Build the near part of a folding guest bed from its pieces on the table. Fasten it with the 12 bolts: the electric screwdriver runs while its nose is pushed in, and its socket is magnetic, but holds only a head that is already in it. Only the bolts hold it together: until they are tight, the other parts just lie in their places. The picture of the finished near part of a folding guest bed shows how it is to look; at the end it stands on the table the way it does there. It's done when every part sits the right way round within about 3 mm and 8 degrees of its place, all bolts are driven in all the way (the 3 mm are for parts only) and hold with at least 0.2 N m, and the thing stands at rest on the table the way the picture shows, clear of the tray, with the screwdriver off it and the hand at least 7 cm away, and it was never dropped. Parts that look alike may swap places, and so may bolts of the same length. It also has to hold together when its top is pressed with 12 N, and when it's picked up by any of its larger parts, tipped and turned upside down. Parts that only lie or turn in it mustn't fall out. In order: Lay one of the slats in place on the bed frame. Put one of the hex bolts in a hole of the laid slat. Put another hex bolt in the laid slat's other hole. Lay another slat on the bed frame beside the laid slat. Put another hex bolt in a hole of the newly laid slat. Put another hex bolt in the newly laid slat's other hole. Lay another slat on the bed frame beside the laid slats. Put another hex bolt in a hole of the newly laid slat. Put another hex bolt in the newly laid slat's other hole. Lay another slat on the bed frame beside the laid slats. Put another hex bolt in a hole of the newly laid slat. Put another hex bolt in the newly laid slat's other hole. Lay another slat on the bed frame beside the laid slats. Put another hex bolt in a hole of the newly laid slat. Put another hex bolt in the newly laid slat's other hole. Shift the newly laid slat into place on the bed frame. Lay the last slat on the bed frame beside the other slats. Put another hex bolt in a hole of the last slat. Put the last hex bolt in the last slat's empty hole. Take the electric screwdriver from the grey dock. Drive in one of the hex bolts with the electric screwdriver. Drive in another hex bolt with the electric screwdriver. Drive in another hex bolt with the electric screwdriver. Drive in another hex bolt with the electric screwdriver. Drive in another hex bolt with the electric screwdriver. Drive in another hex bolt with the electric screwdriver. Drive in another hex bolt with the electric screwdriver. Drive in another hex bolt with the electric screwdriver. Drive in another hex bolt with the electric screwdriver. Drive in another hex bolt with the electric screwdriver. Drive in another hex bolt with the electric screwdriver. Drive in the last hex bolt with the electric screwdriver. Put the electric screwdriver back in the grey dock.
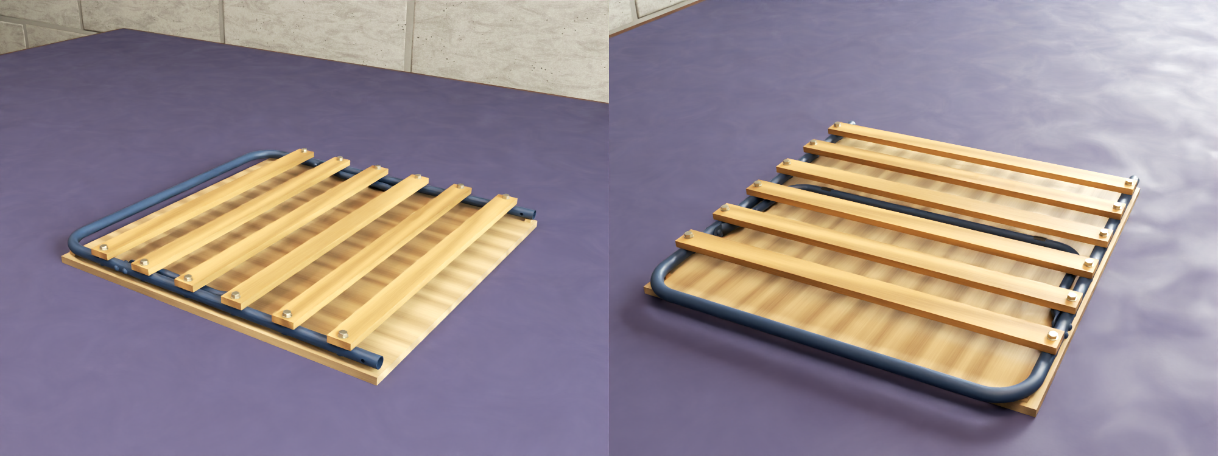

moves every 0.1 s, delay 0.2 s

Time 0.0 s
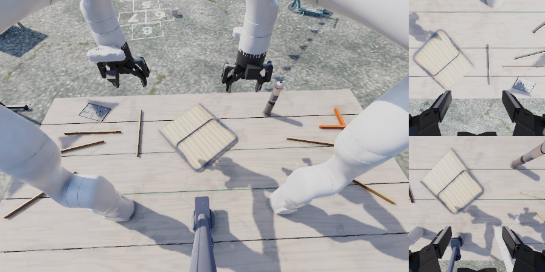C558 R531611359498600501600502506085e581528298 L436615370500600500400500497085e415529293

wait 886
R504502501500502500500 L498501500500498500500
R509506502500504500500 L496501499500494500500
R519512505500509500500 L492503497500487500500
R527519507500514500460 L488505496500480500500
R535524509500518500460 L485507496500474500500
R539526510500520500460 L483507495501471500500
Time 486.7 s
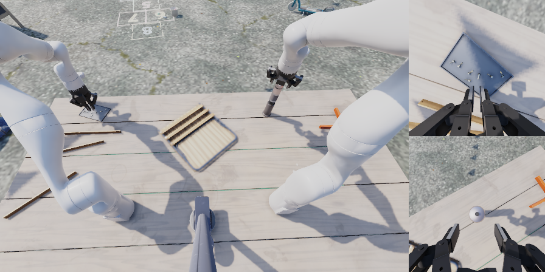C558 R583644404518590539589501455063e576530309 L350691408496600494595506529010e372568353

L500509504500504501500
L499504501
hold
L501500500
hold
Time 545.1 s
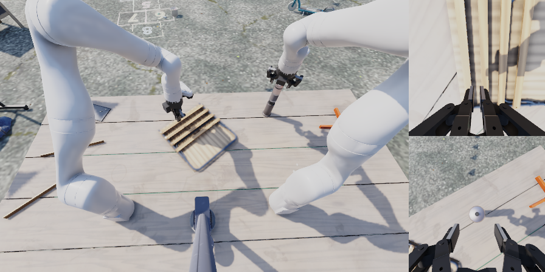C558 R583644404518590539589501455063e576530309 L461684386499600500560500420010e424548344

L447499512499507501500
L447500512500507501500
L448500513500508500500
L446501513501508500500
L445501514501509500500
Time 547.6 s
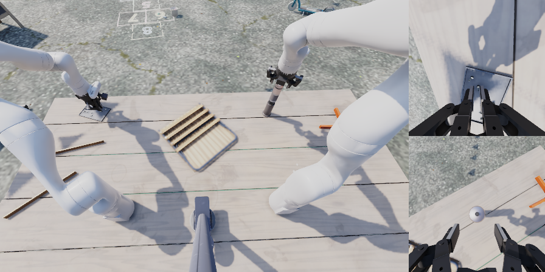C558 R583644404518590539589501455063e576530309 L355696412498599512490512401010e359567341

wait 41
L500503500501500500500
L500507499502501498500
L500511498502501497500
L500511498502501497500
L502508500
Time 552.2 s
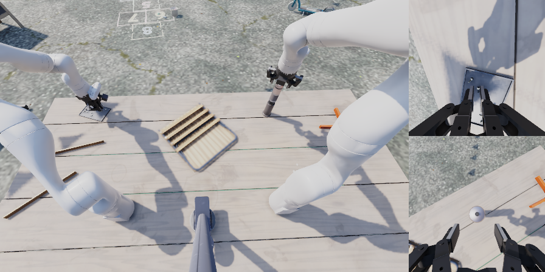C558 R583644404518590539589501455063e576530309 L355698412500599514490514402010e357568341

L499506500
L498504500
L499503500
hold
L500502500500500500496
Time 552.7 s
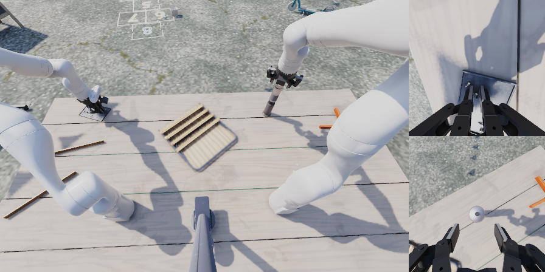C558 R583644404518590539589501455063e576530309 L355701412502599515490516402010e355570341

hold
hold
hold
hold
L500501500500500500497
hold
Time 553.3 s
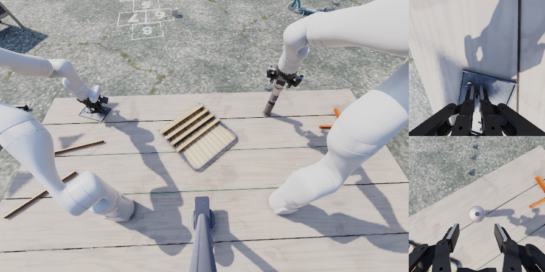C558 R583644404518590539589501455063e576530309 L355701412502599515490516402006e355570341

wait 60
L501497500
L501491499
L508482496499502496500
L517476491498503490500
L529477484497505484500
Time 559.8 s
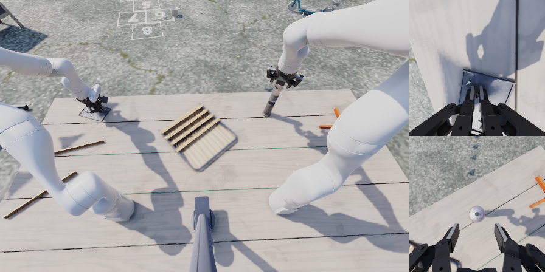C558 R583644404518590539589501455063e576530309 L356697411504599515489515402006e355568339

L538480479496507479500
L544485474494508476500
L547487473494507475500
L549489472494507476500
L550491471494507477500
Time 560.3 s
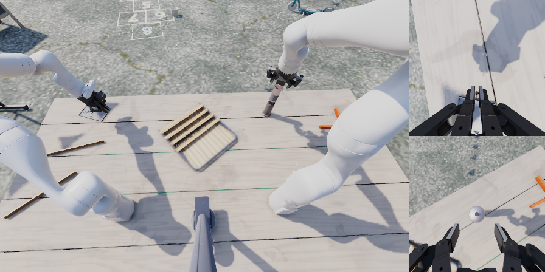C558 R583644404518590539589501455063e576530309 L376688400539592505483513402006e343573329

L551492472494506478500
L551494473493505479500
L551495472493505480500
L549497471494505482500
L548498471494505484500
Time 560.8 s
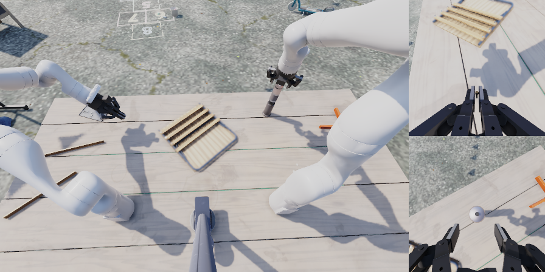C558 R583644404518590539589501455063e576530309 L402685386569572491478509403006e333586328

L548499473494504485500
L549500473494503486500
L548500473495503487500
L548500473496503489500
L547500473496502490500
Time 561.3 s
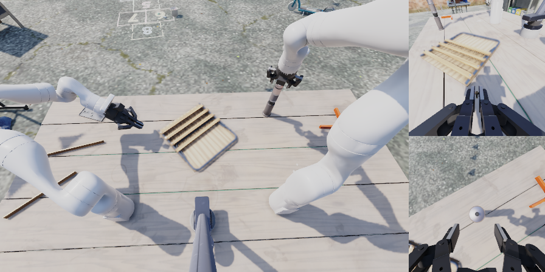C558 R583644404518590539589501455063e576530309 L428684371584550479473506404006e329599331

L547501474496502492500
L547504474496501493500
L546506474496501494500
L543509475497501496500
L537512479498501498500
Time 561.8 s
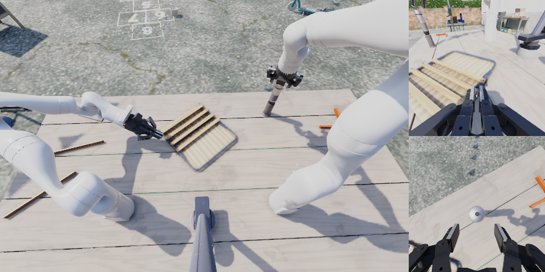C558 R583644404518590539589501455063e576530309 L453686357589536473470503405006e329613339

L529516484498500499500
L518517490
L508515495
L502510499500500500500
L500505500
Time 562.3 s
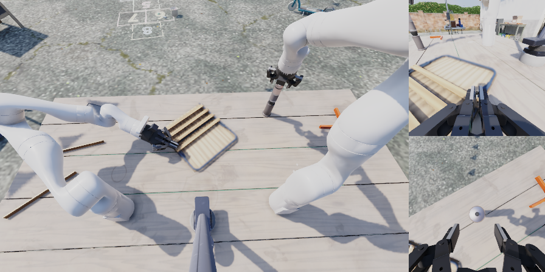C558 R583644404518590539589501455063e576530309 L466692350590533471469501405006e333623347

hold
hold
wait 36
L498501500
L497502500
L497504500
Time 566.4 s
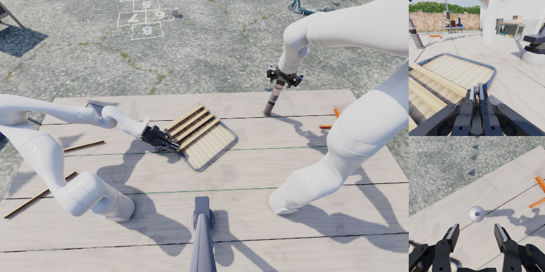C558 R583644404518590539589501455063e576530309 L466694350590533471469501405006e333624347

L499504499
L500504499
L502503499
L502502499
L500503500
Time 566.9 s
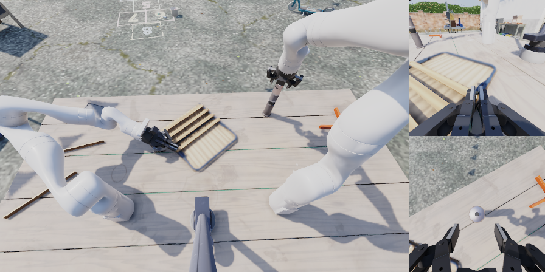C558 R583644404518590539589501455063e576530309 L465695350590532471469501405006e332626347

hold
hold
hold
hold
hold
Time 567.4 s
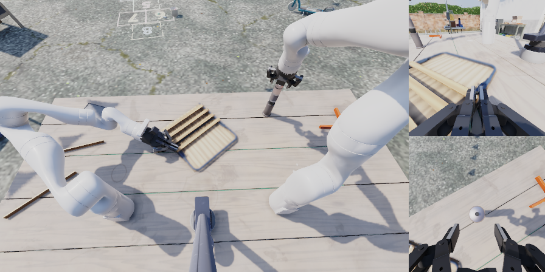C558 R583644404518590539589501455063e576530309 L465695350590532471469501405006e332626347

hold
hold
hold
hold
hold
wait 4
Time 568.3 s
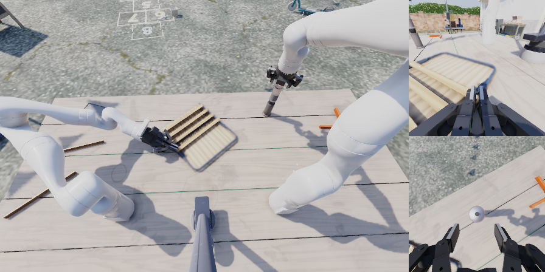C558 R583644404518590539589501455063e576530309 L465695350590532471469501405006e332627347

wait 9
L500501500
hold
L501501501
hold
hold
L501501500
hold
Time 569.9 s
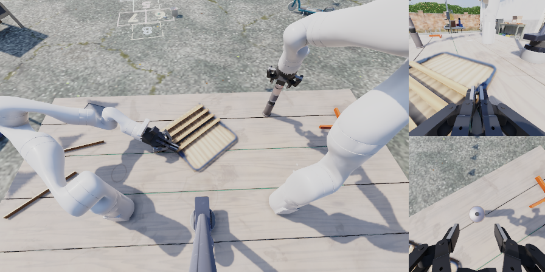C558 R583644404518590539589501455063e576530309 L465695350590532471469501405006e332626347

L500502500
hold
L500502500
hold
hold
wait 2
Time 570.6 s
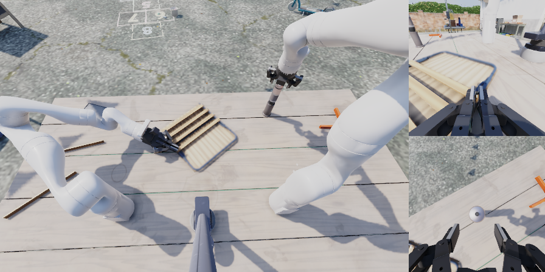C558 R583644404518590539589501455063e576530309 L465696350590533471469501405006e333627347

hold
hold
hold
hold
hold
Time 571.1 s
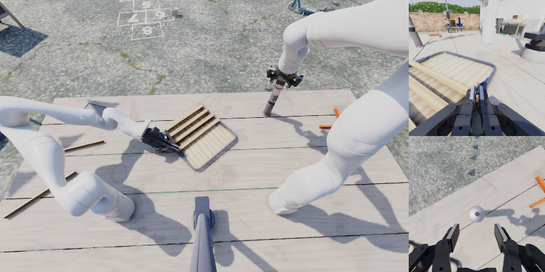C558 R583644404518590539589501455063e576530309 L466696350590533471469501405006e333627347

hold
hold
hold
hold
hold
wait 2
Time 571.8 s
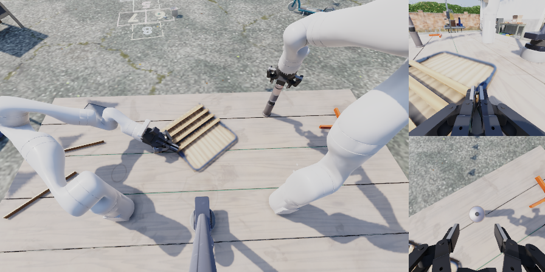C558 R583644404518590539589501455063e576530309 L466696350590533471469501405006e333627347

hold
hold
hold
hold
hold
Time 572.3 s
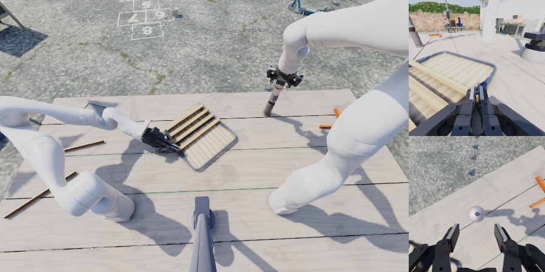C558 R583644404518590539589501455063e576530309 L466696350590533471469501405006e333627347

hold
hold
hold
hold
hold
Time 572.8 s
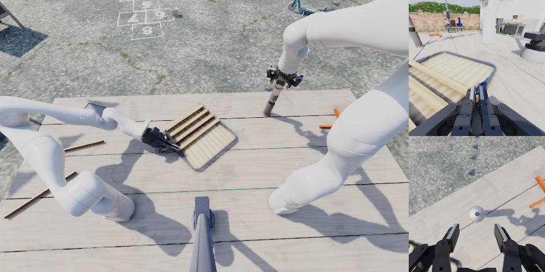C558 R583644404518590539589501455063e576530309 L466696350590533471469501405006e333627347

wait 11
L500500500500500500504
hold
hold
hold
L500497500
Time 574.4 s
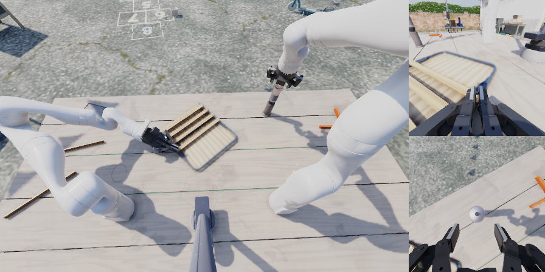C558 R583644404518590539589501455063e576530309 L466696350590533471469501405010e333627347

L500491500
L497485502501499502500
L489483505502498506500
L478483511503496510500
L465485518504493516500
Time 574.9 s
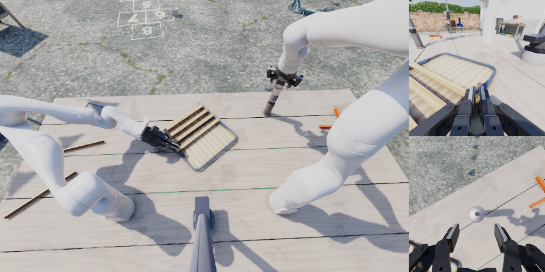C558 R583644404518590539589501455063e576530309 L465692350590535472470501405010e332618346

L455488522505490521500
L450491523504486523500e520410462
L450494523503482523500
L452495524502478522500
L454496523500476520500
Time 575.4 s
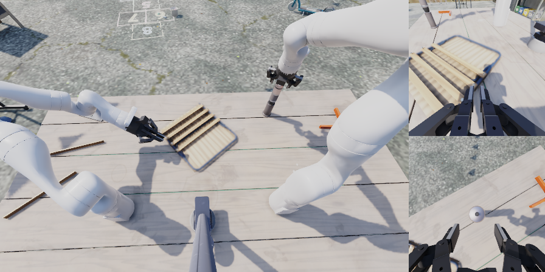C558 R583644404518590539589501455063e576530309 L443686360576564491487500401010e339577329

L454497523498474518500
L455498522497473516500
L459499519496473514500
L462500518495472512500
L464499518494471511500
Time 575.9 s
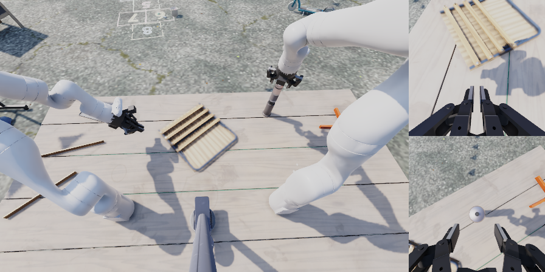C558 R583644404518590539589501455063e576530309 L419684371549586517532500405010e359551316

L465499517494471510500
L469498516494472508500
L472499514494473506500
L474499513494474506500
L475500512494474505500
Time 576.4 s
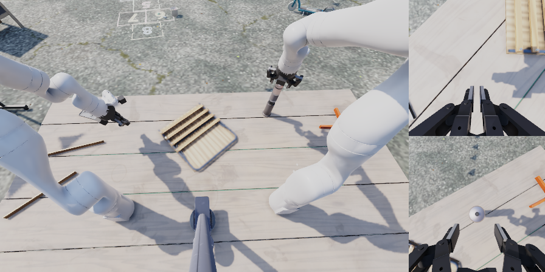C558 R583644404518590539589501455063e576530308 L402683380523594525575499434010e380541319

L476500512495474504500
L477502510494475503500e530500518
L478502509494475502500
L478503510494474502500
L478503509495472501500
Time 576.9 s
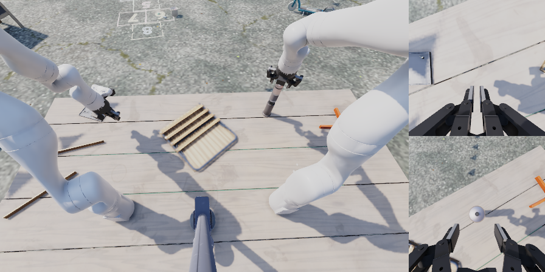C558 R583644404518590539589501455063e576530308 L389683385506597522597500475010e395540327

L478502510495472501500
L477503510495471500500
L478503511495470499500
L478505510495469499500
L479503511496469499500
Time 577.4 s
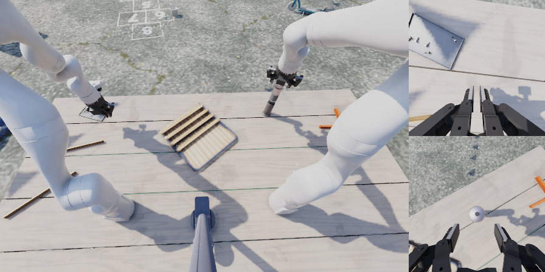C558 R583644404518590539589501455063e576530309 L378684391497599514597500526010e403544337

L479503511497469498500
L479503511497469498500e506517524
L480503510496469497500
L481503510496469497500
L479503508497468497500
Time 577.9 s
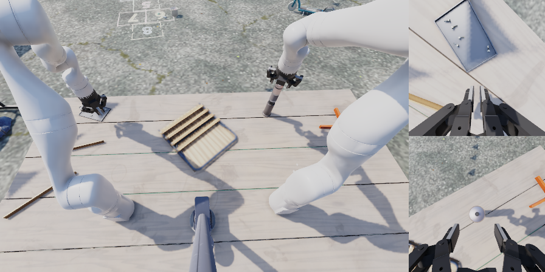C558 R583644404518590539589501455063e576530309 L368685397495600505567500574010e406552350

L481504508497468496500
L480503508496468496500
L480503509496469495500
L482504509496469496500
L482504508496469497500
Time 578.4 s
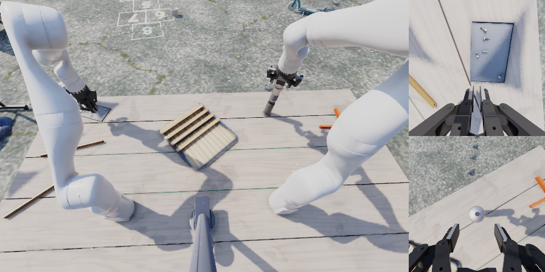C558 R583644404518590539589501455063e576530309 L358686402501600497515503599010e401563360

L484505508495470497500
L483506506495471497500
L484507506495471497500
L485508507495472498500
L485508507496474499500
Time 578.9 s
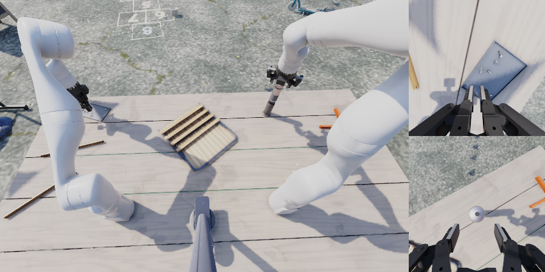C558 R583644404518590539589501455063e576530309 L348689407510599491462512592010e393576368

L488510505496477499500
L491510503497482500500
L496512502498490500500
L498509502499496500500
L498506500
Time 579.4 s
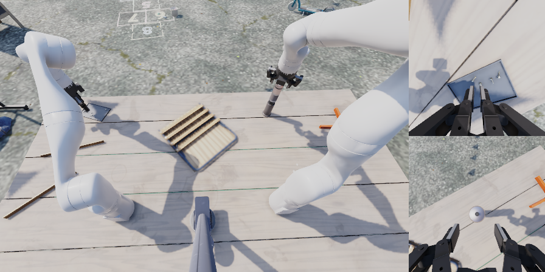C558 R583644404518590539589501455063e576530309 L342694410515598489429518568010e387586373

hold
hold
hold
hold
hold
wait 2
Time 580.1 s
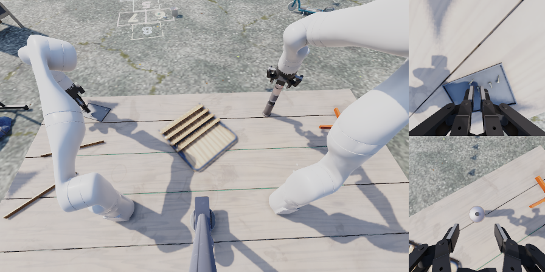C558 R583644404518590539589501455063e576530309 L341696410515598489428519566010e386587373

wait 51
L501501501501499500500
L503503502502497504500
L505506503504495507500
L506507505506494509500
L503507502505493509500
L505506503504495507500
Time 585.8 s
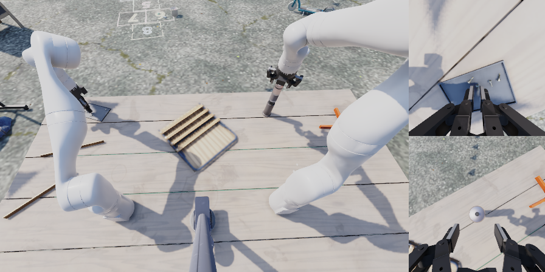C558 R583644404518590539589501455063e576530309 L342698411508600495422509562010e393583373

L503506502503496506500
L501505500e511500502
L501503501
L501503501
L500504500
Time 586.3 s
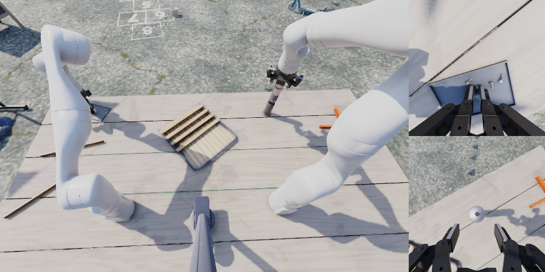C558 R583644404518590539589501455063e576530309 L343700413500600500418500558010e400581373

hold
L500502500500500500495
hold
hold
hold
hold
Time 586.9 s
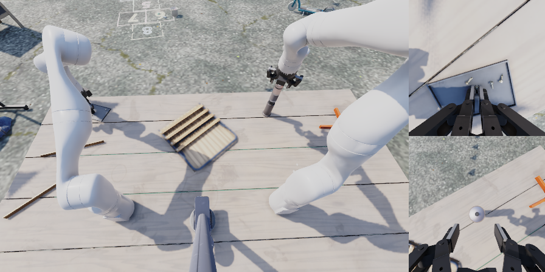C558 R583644404518590539589501455063e576530309 L343701413500600500418500558006e400582374

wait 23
L501501501
L501499504
L501499506
L500499507
L500500505
L500501503500500500505
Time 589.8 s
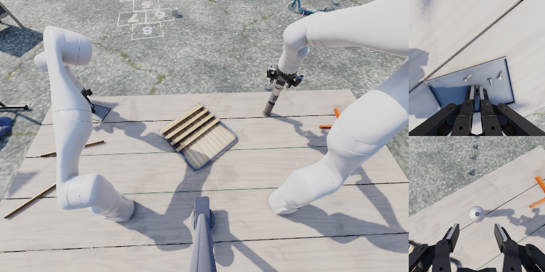C558 R583644404518590539589501455063e576530309 L344701415500600500418500558006e400583374

L500501500500500500504
hold
hold
hold
L499499499501500499500
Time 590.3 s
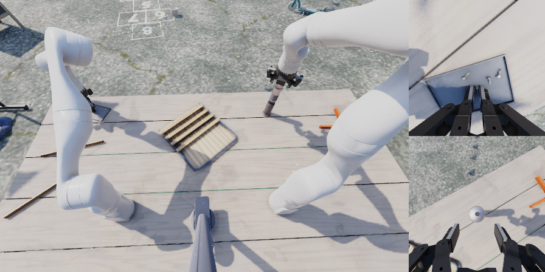C558 R583644404518590539589501455063e576530309 L344701415500600500418500558010e400583374

L497498496503500498500
L495498494504500498500
L495499494504500497500
L497499496503500498500
L497499498502500499500
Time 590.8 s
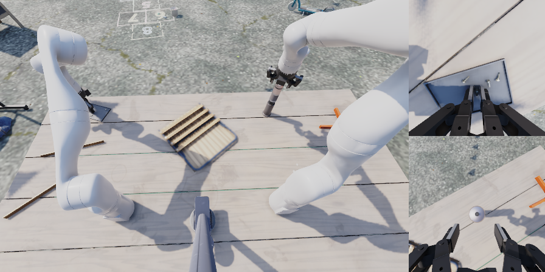C558 R583644404518590539589501455063e576530309 L343701413503600504418500558010e397580372

L501500500
hold
L500500500
hold
hold
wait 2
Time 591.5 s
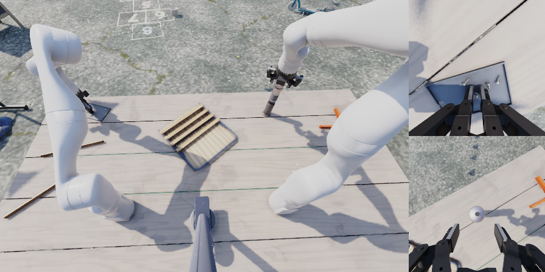C558 R583644404518590539589501455063e576530309 L342700413504600506418500558010e395579371

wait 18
L500501500500502500500
L500502500
L500503500
hold
L500502500500500500495
hold
L500502500500500500497
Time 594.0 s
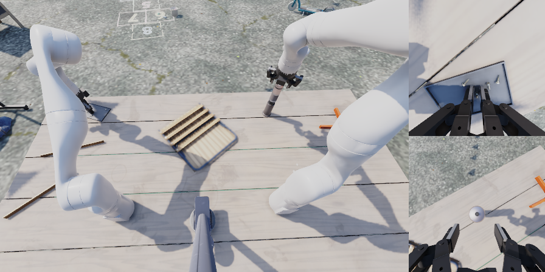C558 R583644404518590539589501455063e576530309 L342701413504600506420500559010e395580371

L500502500500500500497
hold
hold
L500502500499500500505
hold
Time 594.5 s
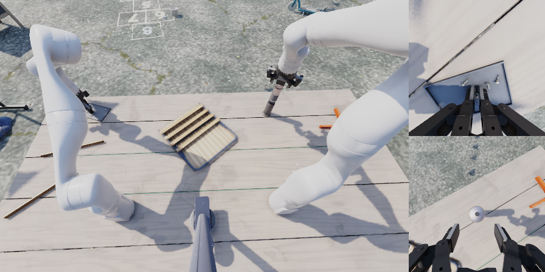C558 R583644404518590539589501455063e576530309 L342701413504600506420500559006e395580371

hold
hold
hold
L501502499
hold
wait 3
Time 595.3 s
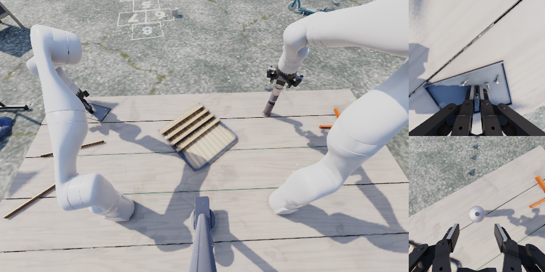C558 R583644404518590539589501455063e576530309 L342701413504600506420500560006e395580371

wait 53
L500501499
L501495500
L502489501500501500500
L511482506500506500500
L521481511499512500500
L536483518499520501500
L542485520499525502500
